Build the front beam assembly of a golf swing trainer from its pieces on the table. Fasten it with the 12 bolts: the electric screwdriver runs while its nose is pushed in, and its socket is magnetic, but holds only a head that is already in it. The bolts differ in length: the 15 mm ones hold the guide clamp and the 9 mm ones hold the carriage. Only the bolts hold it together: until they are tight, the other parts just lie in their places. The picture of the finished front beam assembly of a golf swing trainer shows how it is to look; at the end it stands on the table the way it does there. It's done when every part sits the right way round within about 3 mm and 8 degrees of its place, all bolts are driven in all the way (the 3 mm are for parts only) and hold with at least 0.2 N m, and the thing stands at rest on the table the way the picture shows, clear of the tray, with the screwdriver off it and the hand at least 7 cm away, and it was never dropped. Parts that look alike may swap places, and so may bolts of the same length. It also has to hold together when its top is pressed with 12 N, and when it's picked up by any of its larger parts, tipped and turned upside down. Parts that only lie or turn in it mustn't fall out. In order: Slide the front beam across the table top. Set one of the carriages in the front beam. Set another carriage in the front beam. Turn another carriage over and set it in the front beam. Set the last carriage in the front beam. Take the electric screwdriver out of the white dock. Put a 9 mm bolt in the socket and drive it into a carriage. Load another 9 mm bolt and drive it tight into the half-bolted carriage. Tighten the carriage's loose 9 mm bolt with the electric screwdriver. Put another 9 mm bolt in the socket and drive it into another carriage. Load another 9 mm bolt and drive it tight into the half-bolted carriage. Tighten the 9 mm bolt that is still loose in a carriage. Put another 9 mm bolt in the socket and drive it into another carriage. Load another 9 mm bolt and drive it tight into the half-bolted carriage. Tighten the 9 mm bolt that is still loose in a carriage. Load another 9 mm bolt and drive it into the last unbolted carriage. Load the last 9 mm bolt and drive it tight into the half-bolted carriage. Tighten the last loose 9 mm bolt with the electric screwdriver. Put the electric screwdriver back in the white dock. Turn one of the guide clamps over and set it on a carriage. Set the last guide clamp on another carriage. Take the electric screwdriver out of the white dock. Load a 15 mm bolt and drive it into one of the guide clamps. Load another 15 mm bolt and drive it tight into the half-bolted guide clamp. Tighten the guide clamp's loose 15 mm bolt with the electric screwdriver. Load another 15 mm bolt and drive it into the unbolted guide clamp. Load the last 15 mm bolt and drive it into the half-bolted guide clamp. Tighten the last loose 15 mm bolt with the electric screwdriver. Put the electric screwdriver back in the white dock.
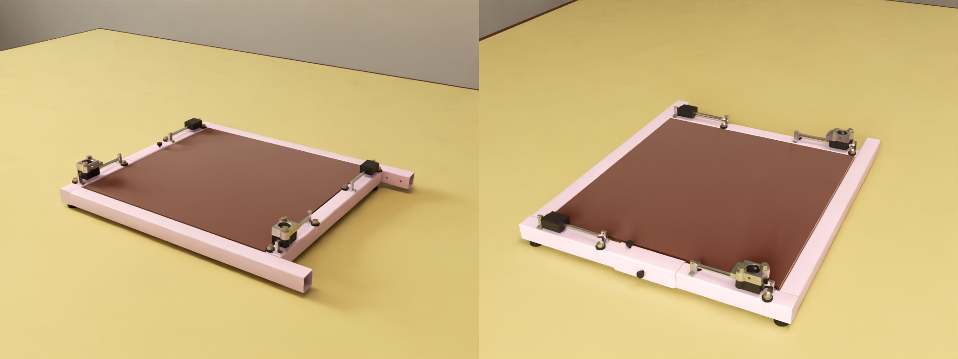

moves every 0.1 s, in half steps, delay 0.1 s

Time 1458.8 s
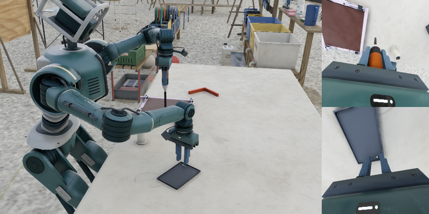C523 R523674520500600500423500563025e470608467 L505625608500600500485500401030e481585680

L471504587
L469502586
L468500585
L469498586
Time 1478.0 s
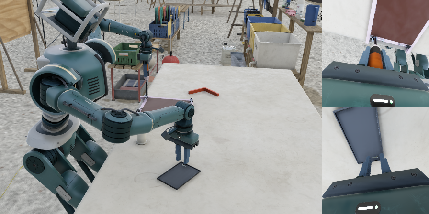C523 R523674520500600500423500563025e470609467 L480640680500600500485500401030e408572698

hold
hold
hold
hold
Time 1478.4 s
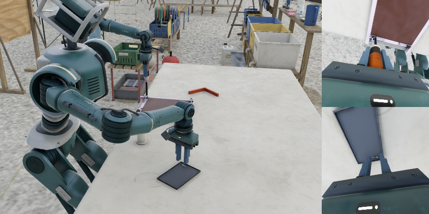C523 R523674520500600500423500563025e470609467 L480640680500600500485500401030e408572698

hold
hold
hold
hold
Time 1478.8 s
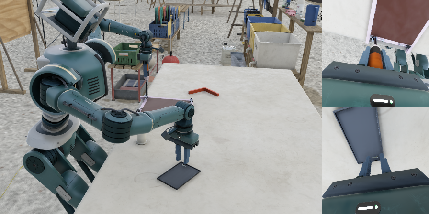C523 R523674520500600500423500563025e470609467 L480640680500600500485500401030e408572698

hold
hold
hold
hold
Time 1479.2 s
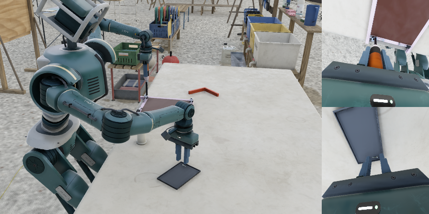C523 R523674520500600500423500563025e470609467 L480640680500600500485500401030e408572698

hold
hold
hold
hold
